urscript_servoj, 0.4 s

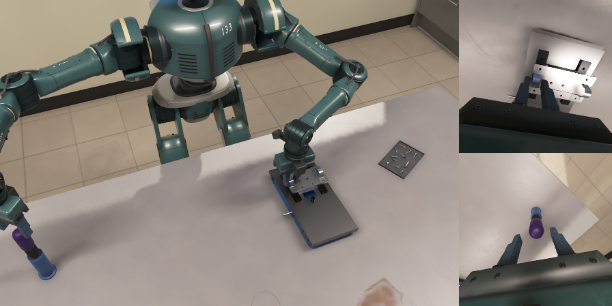R joints 101 73 -93 61 -91 98 -152, 448 -599 236, 0 0 -100, -64 -77 0, 58. L joints 67 38 -78 101 -109 91 -118, 448 147 76, 1 0 -100, 0 100 0, 22. Torso joints 368. Base. Camera 1115 -304 1091, -62 23 -75, 36 93 0
servoj([1.7579, 1.2706, -1.6277, 1.0694, -1.5829, 1.7029, -2.6504]) # right
rq_move(120) # right
servoj([1.1650, 0.6550, -1.3639, 1.7685, -1.9035, 1.5869, -2.0616]) # left
rq_move(203) # left
set_torso([0.368])
set_base([0.000, 0.000, 0.0000])

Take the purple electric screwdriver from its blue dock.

servoj([1.6491, 1.2945, -1.6449, 1.1005, -1.5543, 1.5805, -2.6415]) # right
rq_move(139) # right
